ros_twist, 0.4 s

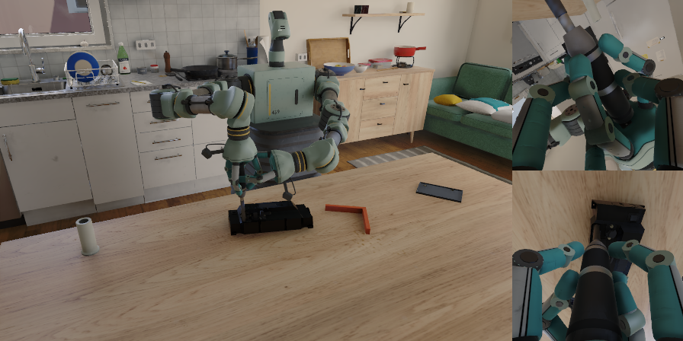R 517 -364 162, -1 4 -100, -78 63 3, 30, tips 0 -26 146, 20 11 146, -18 9 144. L 511 -362 198, -27 -95 -15, 96 -26 -3, 20, tips 0 29 146, 8 -10 142, -5 -10 141. Base. Camera 1375 -708 625, -83 38 -41, 42 91 -1

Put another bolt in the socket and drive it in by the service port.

right_twist: {linear: {x: 0.000, y: 0.000, z: 0.000}, angular: {x: 0.00, y: 0.00, z: 0.00}}
right_gripper: {position: 0.038}
right_thumb: {thumb_x: 0.000, thumb_y: -0.003, thumb_z: 0.002}
right_index: {index_x: 0.012, index_y: 0.009, index_z: 0.003}
right_middle: {middle_x: -0.012, middle_y: 0.010, middle_z: 0.005}
left_twist: {linear: {x: 0.000, y: 0.000, z: 0.000}, angular: {x: 0.00, y: 0.00, z: 0.00}}
left_gripper: {position: 0.005}
left_thumb: {thumb_x: 0.000, thumb_y: 0.000, thumb_z: 0.000}
left_index: {index_x: 0.000, index_y: 0.000, index_z: 0.000}
left_middle: {middle_x: 0.000, middle_y: 0.000, middle_z: 0.000}
cmd_vel: {linear: {x: 0.000, y: 0.000}, angular: {z: 0.000}}
